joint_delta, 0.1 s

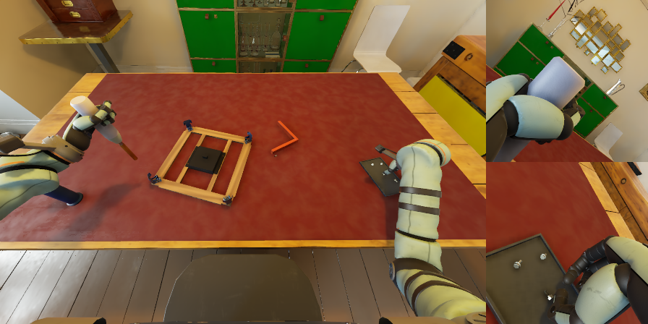R joints 18 30 23 102 37 -113 79, 461 -528 29, 0 0 -100, 50 -87 0, 2, tips 15 29 91, 15 50 92, 5 37 62. L joints -10 77 10 127 58 6 104, 467 282 292, 35 -94 5, -94 -35 -4, 0, tips 30 -55 86, 16 -29 61, 5 -28 61. Torso joints 194. Base. Head 0 46. Camera 168 0 540, 55 0 -84, 0 -100 0

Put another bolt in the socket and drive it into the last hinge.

R495500494496491513499501t500500501i500500500m500500500 L499502502501501498501500t498491494i501491483m500490487 B500500500 E499500
